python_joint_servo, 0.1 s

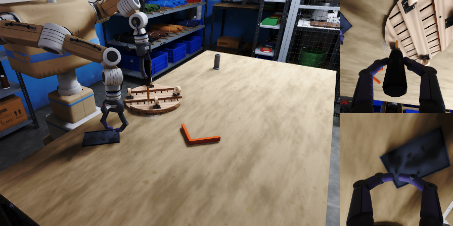R joints 94 -7 -130 48 -67 20 -45, 495 -168 22, 4 -17 -98, -97 -25 0, 8, tips 0 -13 130, 0 12 131. L joints 117 -3 -117 67 -71 26 86, 487 91 191, 13 0 -99, -26 96 -3, 26, tips 0 21 145, 0 -21 146. Torso joints 451. Base. Camera 1130 -748 606, -45 73 -51, 85 52 0
right.servo_j([1.641, -0.126, -2.267, 0.843, -1.169, 0.344, -0.787])
right.gripper.move(0.008)
right.move_thumb(0.000, -0.013, 0.130)
right.move_index(0.000, 0.012, 0.131)
left.servo_j([2.040, -0.059, -2.036, 1.165, -1.238, 0.461, 1.501])
left.gripper.move(0.026)
left.move_thumb(0.000, 0.021, 0.145)
left.move_index(0.000, -0.021, 0.146)
torso.move(0.451)
base.move(0.000, 0.000, 0.000)

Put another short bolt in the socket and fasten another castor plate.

right.move_index(0.000, 0.011, 0.131)
left.servo_j([2.036, -0.056, -2.035, 1.170, -1.236, 0.453, 1.504])
left.gripper.move(0.011)
left.move_thumb(0.000, -0.011, 0.128)
left.move_index(0.000, 0.024, 0.118)
